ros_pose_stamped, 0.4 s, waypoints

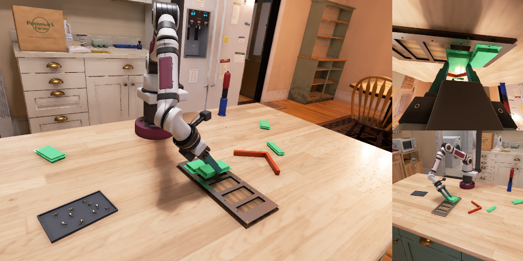R 396 -7 50, -1 68 -74, -100 -2 0, 42. Camera 863 -447 431, -73 56 -39, 58 81 9
pose: {position: {x: 0.3955, y: -0.0072, z: 0.0504}, orientation: {x: -0.665, y: 0.653, z: 0.258, w: 0.255}}
gripper: {position: 0.0418}

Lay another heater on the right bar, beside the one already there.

pose: {position: {x: 0.3943, y: -0.0081, z: 0.0464}, orientation: {x: -0.662, y: 0.656, z: 0.257, w: 0.256}}
gripper: {position: 0.0319}
